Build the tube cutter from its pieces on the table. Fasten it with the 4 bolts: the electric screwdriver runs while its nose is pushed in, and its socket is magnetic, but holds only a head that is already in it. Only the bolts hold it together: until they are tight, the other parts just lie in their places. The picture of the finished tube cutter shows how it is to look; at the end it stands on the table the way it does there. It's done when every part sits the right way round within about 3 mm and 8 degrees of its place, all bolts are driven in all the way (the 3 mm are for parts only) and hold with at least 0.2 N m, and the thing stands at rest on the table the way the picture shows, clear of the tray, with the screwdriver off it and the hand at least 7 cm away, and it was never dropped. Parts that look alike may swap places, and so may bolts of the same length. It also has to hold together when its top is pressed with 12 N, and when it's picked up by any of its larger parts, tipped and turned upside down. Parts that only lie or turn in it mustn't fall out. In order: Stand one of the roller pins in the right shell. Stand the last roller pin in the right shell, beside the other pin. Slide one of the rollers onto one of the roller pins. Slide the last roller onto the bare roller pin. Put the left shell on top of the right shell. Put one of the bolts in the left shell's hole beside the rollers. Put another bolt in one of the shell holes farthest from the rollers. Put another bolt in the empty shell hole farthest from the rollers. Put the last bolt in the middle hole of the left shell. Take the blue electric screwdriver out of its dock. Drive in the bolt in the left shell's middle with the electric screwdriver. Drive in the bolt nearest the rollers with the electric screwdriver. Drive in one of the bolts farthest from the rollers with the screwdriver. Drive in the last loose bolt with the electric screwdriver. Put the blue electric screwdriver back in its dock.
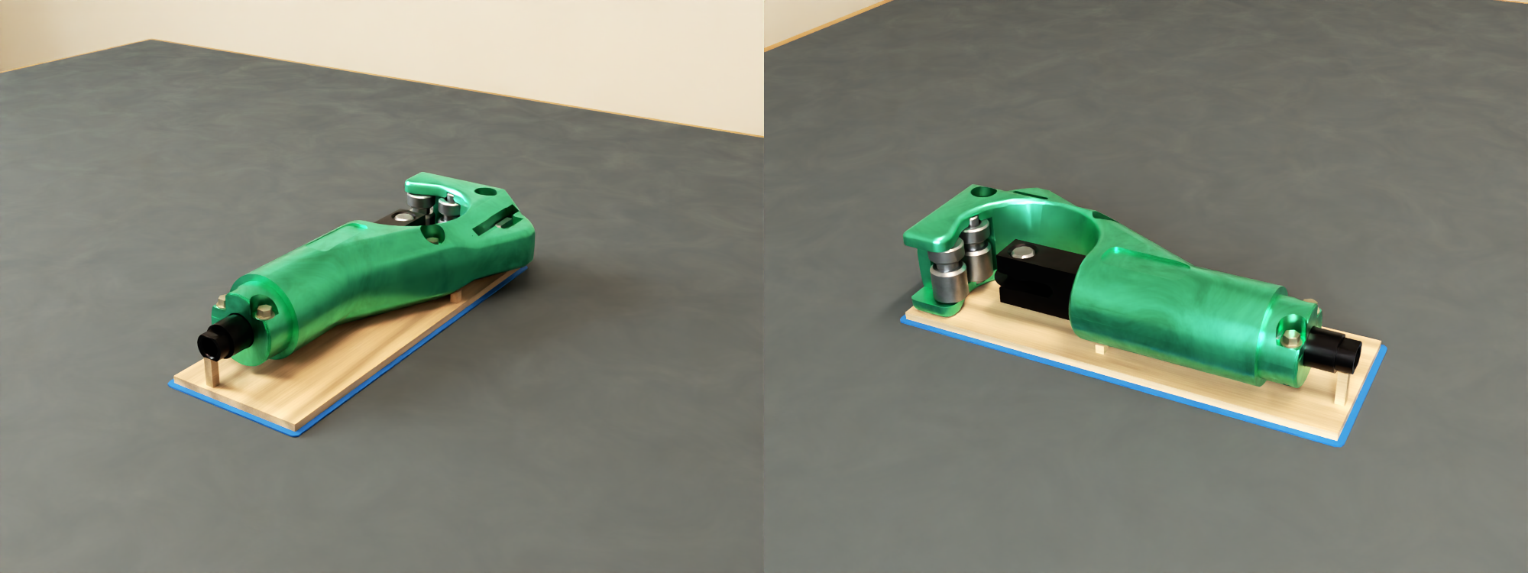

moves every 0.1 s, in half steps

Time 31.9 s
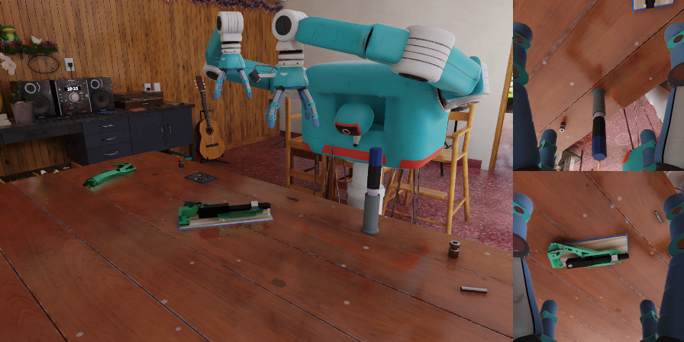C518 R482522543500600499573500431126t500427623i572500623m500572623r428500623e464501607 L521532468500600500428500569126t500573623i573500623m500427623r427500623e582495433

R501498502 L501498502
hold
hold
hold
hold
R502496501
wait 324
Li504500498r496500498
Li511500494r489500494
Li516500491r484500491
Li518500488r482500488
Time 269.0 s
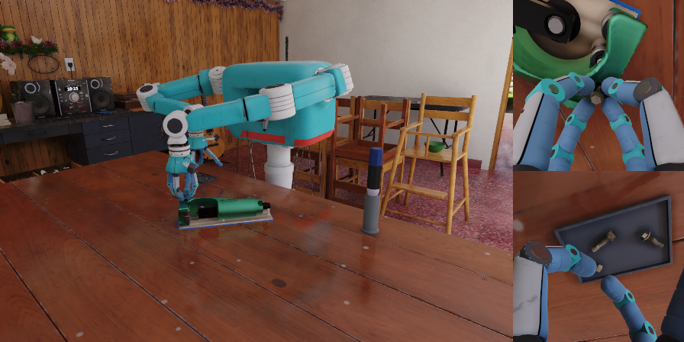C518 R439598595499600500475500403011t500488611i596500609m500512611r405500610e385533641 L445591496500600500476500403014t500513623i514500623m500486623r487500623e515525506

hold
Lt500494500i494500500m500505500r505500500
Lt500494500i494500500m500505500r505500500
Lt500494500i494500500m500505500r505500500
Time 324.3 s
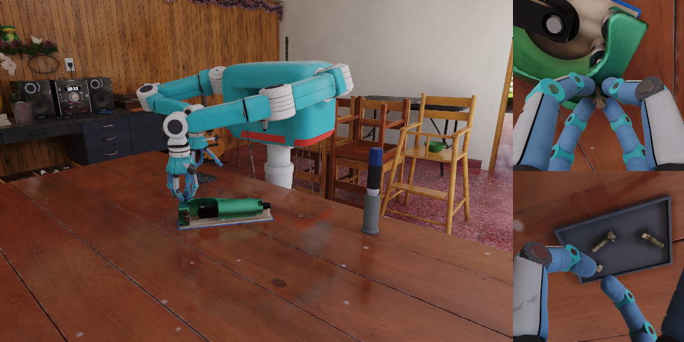C518 R439598595499600500475500403011t500488611i596500609m500512611r405500610e385533641 L445592496499600500476500403014t500514623i514500623m500486623r487500623e515525506

hold
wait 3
Li501500500
hold
hold
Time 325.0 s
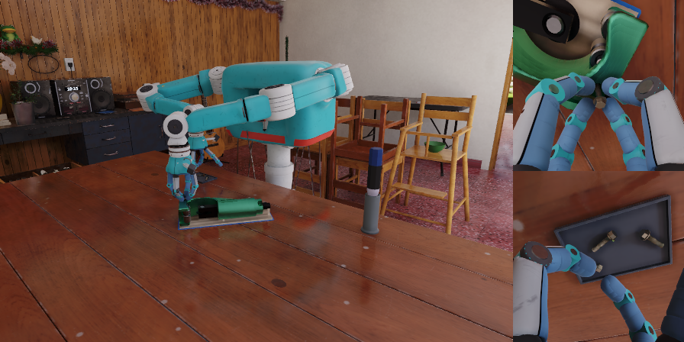C518 R439598595499600500475500403011t500488611i596500609m500512611r405500610e385533641 L445592496500600500476500403014t500514623i514500623m500486623r487500623e515525506

hold
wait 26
L502496499
Lt500497500i496500500m500504500r503500500
Lt500496500i495500500r504500500
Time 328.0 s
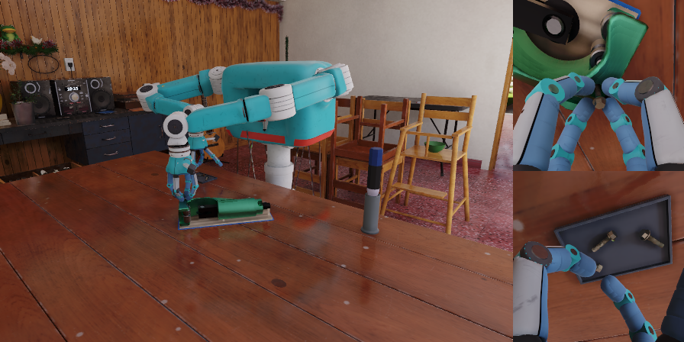C518 R439598595499600500475500403011t500488611i596500609m500512611r405500610e385533641 L445592496499600500476500403013t500513623i513500623m500487623r487500623e515525506

Li495500500m500505500
Lt500496500i495500500m500505500r504500500
Lt500496501i495500500m500505500r504500501
Lt500496501i495500500m500506500r504500501
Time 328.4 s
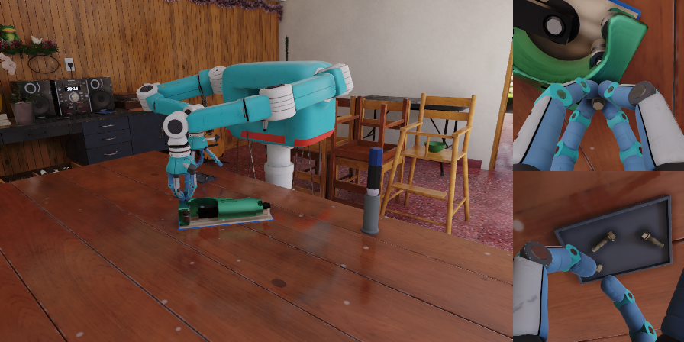C518 R439598595499600500475500403011t500488611i596500609m500512611r405500610e385533641 L445592496499600500476500403004t500509623i508500624m500492624r491500623e515525506

Lt500499499i498500499m500503499r502500499
Lt500496497i494500496m500507496r506500496
hold
Lm500506496r505500497
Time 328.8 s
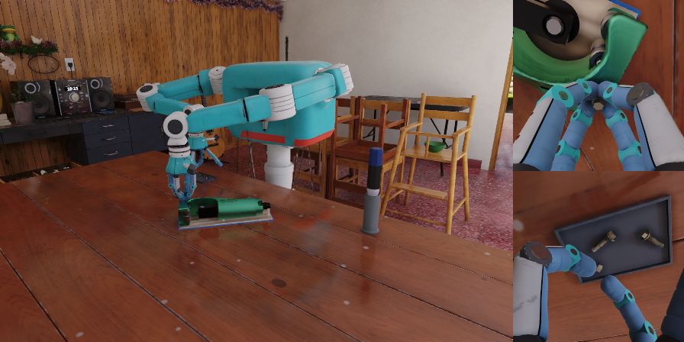C518 R439598595499600500475500403011t500488611i596500609m500512611r405500610e385533641 L445592496499600500476500403002t500508623i507500623m500493624r492500623e515525506

Lt500497498
Lm500505497
hold
hold
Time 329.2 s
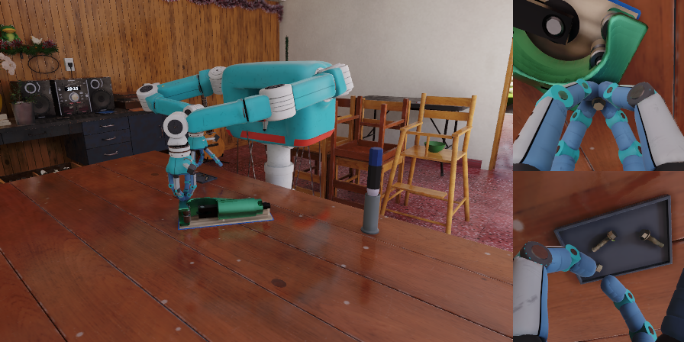C518 R439598595499600500475500403011t500488611i596500609m500512611r405500610e385533641 L445592496499600500476500403002t500508623i507500623m500493623r492500623e515525506

hold
L502490501
L502486501500502500500
L501488502500504500500
L501492502500504500500
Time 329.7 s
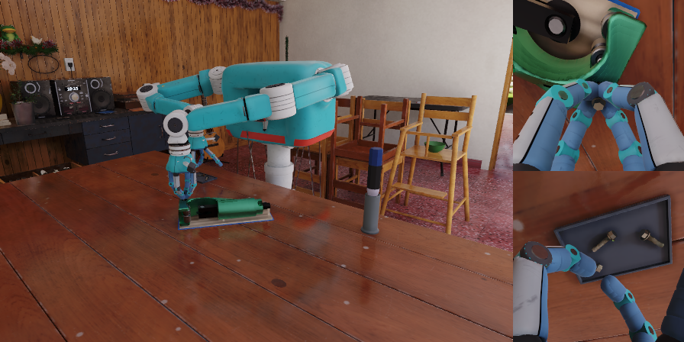C518 R439598595499600500475500403011t500488611i596500609m500512611r405500610e385533641 L445591496500600500474500403002t500508623i507500623m500493623r492500623e516524506

L501492502500504500500
L502494501500506500500
L502494501500506500500
L502494499500506500500
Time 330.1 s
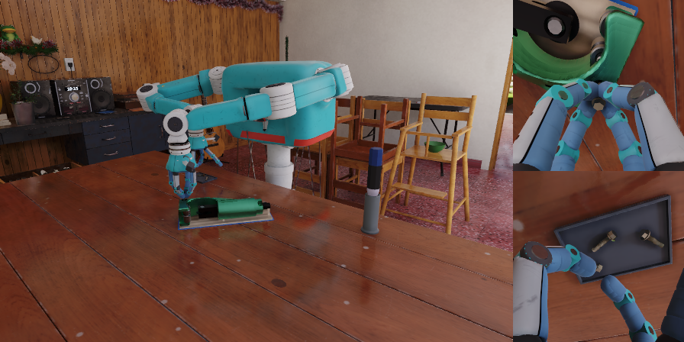C518 R439598595499600500475500403011t500488611i596500609m500512611r405500610e385533641 L445590496500600500471500404002t500508623i507500623m500493623r492500623e516524505

L500494500500506500500
L501494502500506500500
L501494502500506500500
L501494502500506500500
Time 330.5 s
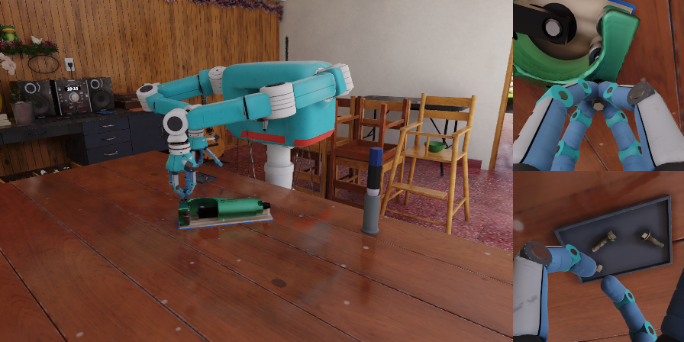C518 R439598595499600500475500403011t500488611i596500609m500512611r405500610e385533641 L445590496500600500466500406002t500508623i507500623m500493623r492500623e516524505

L501494502500508500500i495501498
L501494502500512500500i495501498
L501494502500520500500i495501498r505501498
L501494502500526500500i495501497
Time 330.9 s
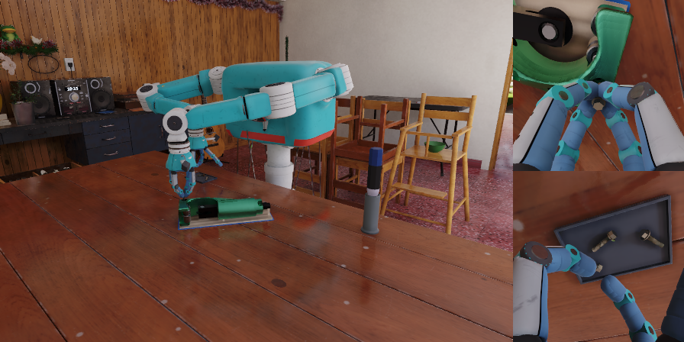C518 R439598595499600500475500403011t500488611i596500609m500512611r405500610e385533641 L445589496500600501457501410002t500508623i507500623m500493623r492500623e516524506

L501494502498532501500i495501497r505501497
L502494501498536501500i495501497r505501497
L502494501500536500500i495501497r505501497
L502492501500536500500i495501498r505501498
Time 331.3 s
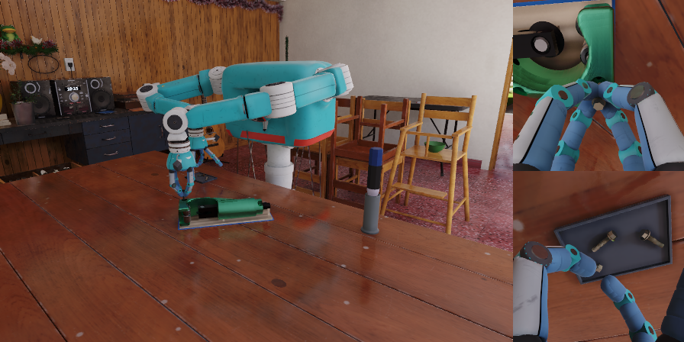C518 R439598595499600500475500403011t500488611i596500609m500512611r405500610e385533641 L445589496500600500435500424002t500508623i507500623m500493623r492500623e516523505

L501492502500534500500i495501498r505501498
L502492499500534500500i495501498r505501498
L502494501500536500500i495501497r505501497
L502494501500536500500i495501497r505501497
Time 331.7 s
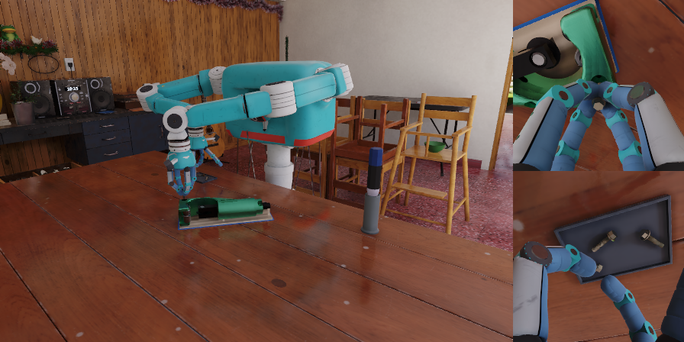C518 R439598595499600500475500403011t500488611i596500609m500512611r405500610e385533641 L445588496500600500417500444002t500508623i507500623m500493623r492500623e516523505

L500494500500534500500i495501497r505501497
L500494500500530500500i495501498r505501498
L501494502500522500500i495501498r505501498
L501494502500514500500i495501498r505501498
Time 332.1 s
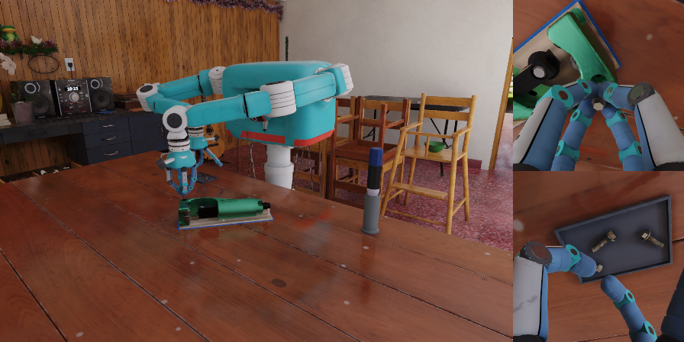C518 R439598595499600500475500403011t500488611i596500609m500512611r405500610e385533641 L445588496500600500407500464002t500508623i507500623m500493623r492500623e516523505

Li495501497r505501497
L501496502500502500500i495501497r505501497
Li495501497r505501497
Li495501498r505501498
Li495501498r505501498
Li495501498r505501498
Li495501497r505501497
Li495501497m500504498r505501497
Li495501497r505501497
Li495501498r505501498
Li495501498r505501498
Li495501498r505501498
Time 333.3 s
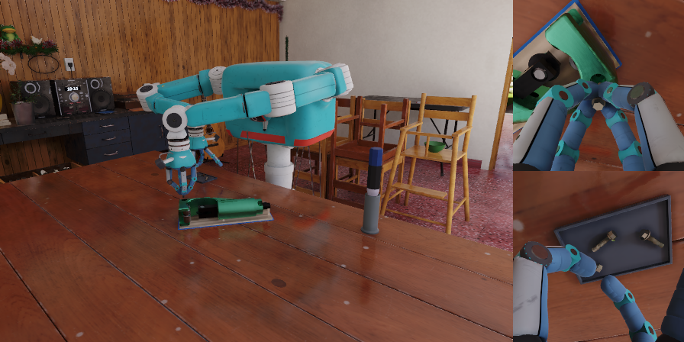C518 R439598595499600500475500403011t500488611i596500609m500512611r405500610e385533641 L445587496500600500406500467002t500508623i507500623m500493623r492500623e516523505

Li495501497r505501498
Li495501497r505501497
Li495501497r505501497
Li495501497r505501497
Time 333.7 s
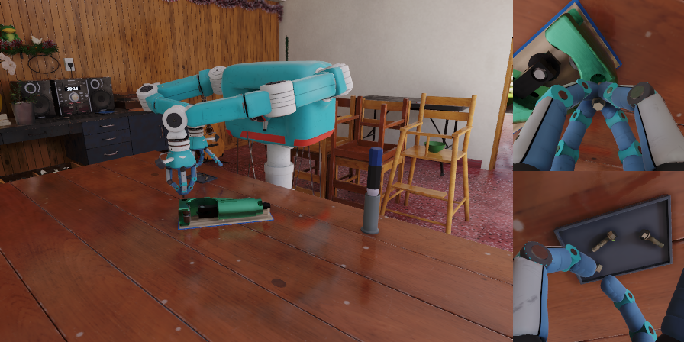C518 R439598595499600500475500403011t500488611i596500609m500512611r405500610e385533641 L445587496500600500406500467002t500508623i507500623m500493623r492500623e516523505

Li495501498r505501498
Li495501498r505501498
Li495501498r505501498
Li494501497r505501497
Li494501497r505501497
Li495501497r505501497
Li495501497r505501498
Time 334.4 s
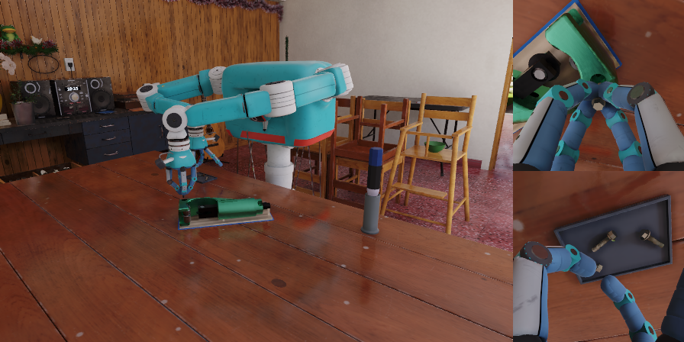C518 R439598595499600500475500403011t500488611i596500609m500512611r405500610e385533641 L445587496500600500406500467002t500508623i507500623m500493623r492500623e516523505

Li495501497r505501498
Li495501497r505501497
Li495501497r505501497
Li495501497r505501497
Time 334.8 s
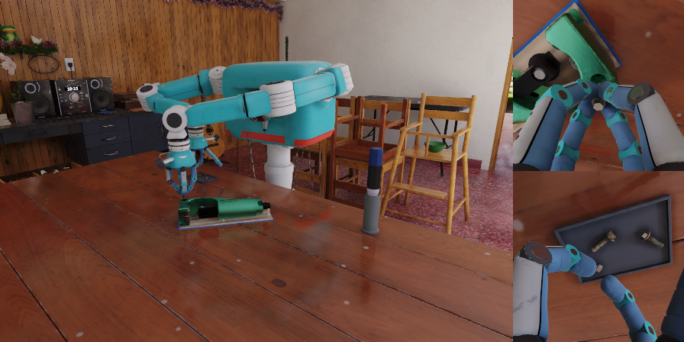C518 R439598595499600500475500403011t500488611i596500609m500512611r405500610e385533641 L445587496500600500406500467002t500508623i507500623m500493623r492500623e516523505

Li495501498r505501498
Li495501498r505501498
Li495501498r505501498
Li494501497r505501497
Li494501497r505501497
Li494501497r505501497
Li495501497r505501498
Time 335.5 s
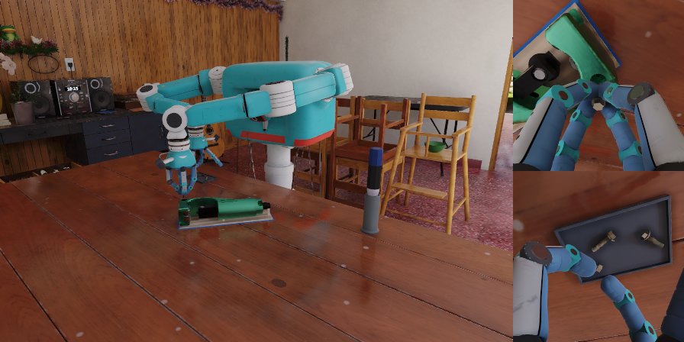C518 R439598595499600500475500403011t500488611i596500609m500512611r405500610e385533641 L445587496500600500406500467002t500508623i507500623m500493623r492500623e516523505

Li495501497r505501498
Li495501497r505501497
Li495501497r505501497
Li495501497r505501497
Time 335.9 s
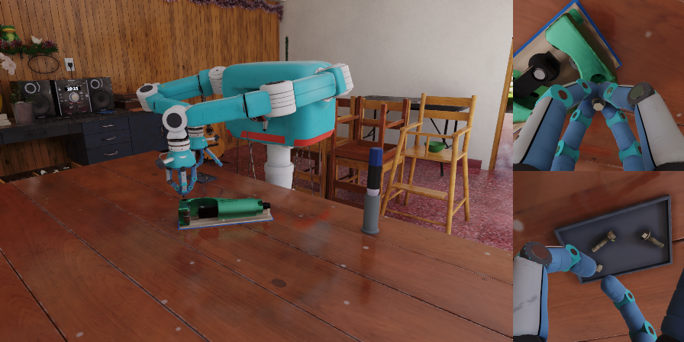C518 R439598595499600500475500403011t500488611i596500609m500512611r405500610e385533641 L445587496500600500406500467002t500508623i507500623m500493623r492500623e516523505

Li495501498r505501498
Li495501498r505501498
Li495501498r505501498
L504500499i494501497r505501497
L506506498i494501497r505501497
L506512500i494501497r505501497
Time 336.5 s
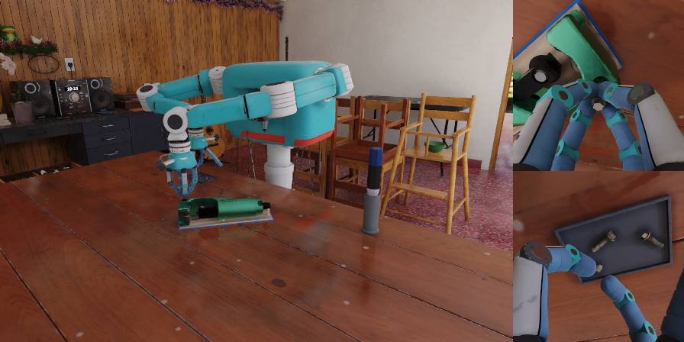C518 R439598595499600500475500403011t500488611i596500609m500512611r405500610e385533641 L446589496500600500406500467002t500508623i507500623m500493623r492500623e516523505

L502514501i495501497r505501498
L501512502i495501497r505501498
L499506502i495501497r505501497
L501504502501500502500i495501497r505501497
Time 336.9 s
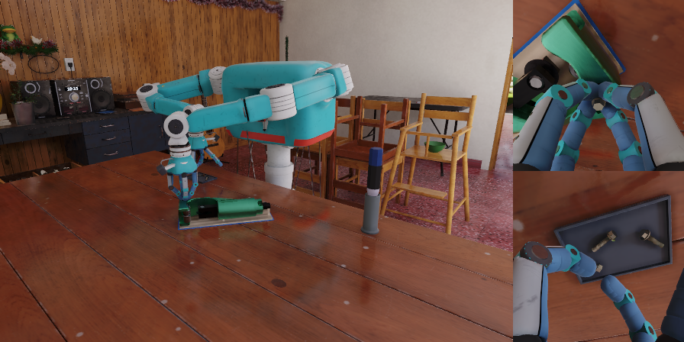C518 R439598595499600500475500403011t500488611i596500609m500512611r405500610e385533641 L445592496500600500406500467002t500508623i507500623m500493623r492500623e516525505

L501502502i495501497r505501497
L501502502i495502498r505501498
Li495502498r505502498
Li495502498r505502498
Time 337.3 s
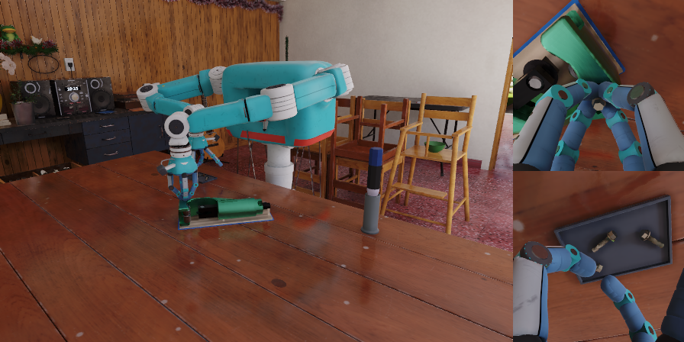C518 R439598595499600500475500403011t500488611i596500609m500512611r405500610e385533641 L445592496499600501406500467001t500508623i507500623m500493623r492500623e516525505

Li495502498r505502498
Li495502497r505502497
Li495502497r505502497
Li495502497r505502497
Li495502498m500503499r505502498
Li495502498r505502498
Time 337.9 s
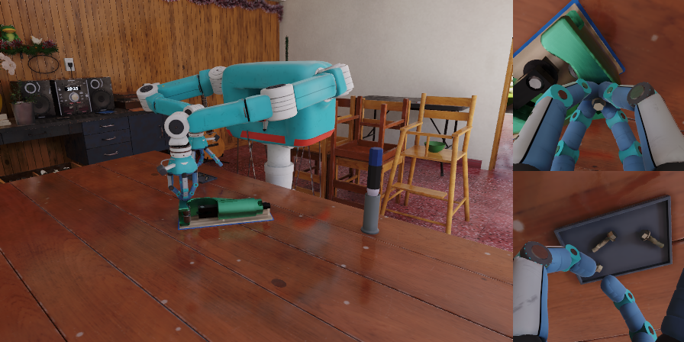C518 R439598595499600500475500403011t500488611i596500609m500512611r405500610e385533641 L445592496500600501406500467001t500508623i507500623m500493623r492500623e516525505

Li495502498r505502498
Li495502497r505502497
L500500500i495502498r505502497
Li495502497r505502497
